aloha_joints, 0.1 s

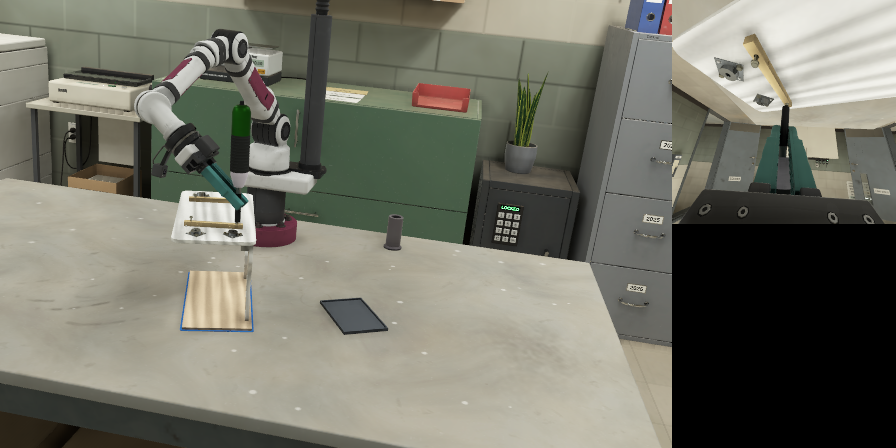R joints 13 40 77 24 93 -142, 488 77 246, 9 77 -64, -99 13 1, 11. Camera 1778 473 669, -94 -15 -32, -19 98 9
[0.234, 0.694, 1.350, 0.427, 1.617, -2.483, 0.13]

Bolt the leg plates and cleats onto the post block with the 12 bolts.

[0.237, 0.615, 1.488, 0.546, 1.457, -2.400, 0.01]
